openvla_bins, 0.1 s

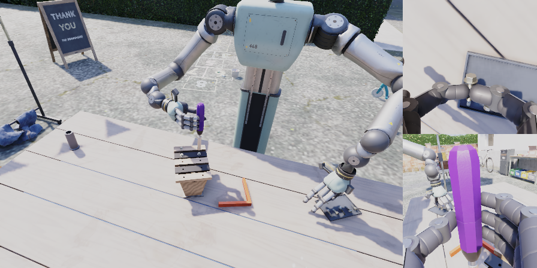R -10 -53 913, 78 40 -48, -63 45 -64, 21, tips 0 -21 145, 23 18 146, 0 17 146, -23 18 146. L 491 266 937, -16 81 57, 93 -8 37, 0, tips 0 9 129, 23 -80 144, 0 -8 130, -23 -80 144. Base. Camera 807, 3 -79 -61

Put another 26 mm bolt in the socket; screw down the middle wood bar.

128 128 128 128 128 128 12 128 128 128 128 128 128 128 128 128 128 128 128 128 128 128 128 128 128 0 128 129 129 128 128 128 128 128 128 128 128 128 128 128 128
